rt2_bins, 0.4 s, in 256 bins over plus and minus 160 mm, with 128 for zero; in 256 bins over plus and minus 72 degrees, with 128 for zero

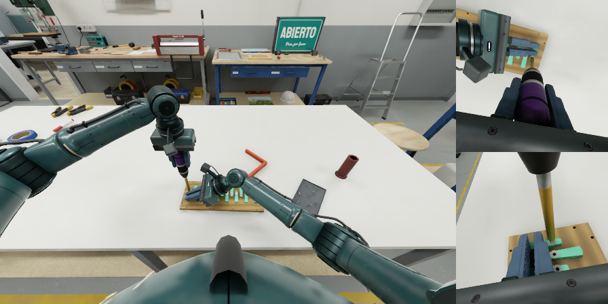R 443 147 33, 0 86 -51, 100 0 0, 8. L 468 152 187, 2 0 -100, 0 100 0, 32. Base. Head 0 42. Camera 113 0 554, 74 0 -67, 0 -100 0

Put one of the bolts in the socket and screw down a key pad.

0 128 128 128 128 128 128 234 128 128 127 128 128 128 255 128 128 128 128 128
